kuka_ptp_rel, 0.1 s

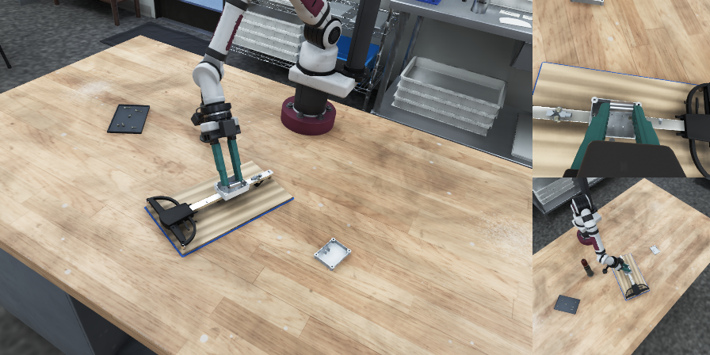R joints 18 41 111 54 45 -157, 437 0 829, 32 49 -81, 92 -37 14, 28. Camera 1030 378 1448, -68 -33 -66, -50 86 8

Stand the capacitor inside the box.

PTP_REL {A1 0.00, A2 0.16, A3 -0.02, A4 0.19, A5 -0.07, A6 -0.20}
GRIP(20.8)
